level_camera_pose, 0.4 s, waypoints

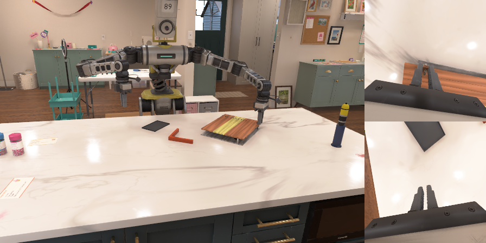R -308 405 1376, 1 100 0, 58 0 -82, 9. L 455 505 1419, 0 100 0, -55 0 -84, 15. Base. Camera 559, 1 34 94, 100 -2 0
R423601594501600500558500418009 L614626605500600500445500416015 B500500500

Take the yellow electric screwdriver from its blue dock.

R423601594501600500558500418010 L614626604500600500445500416015
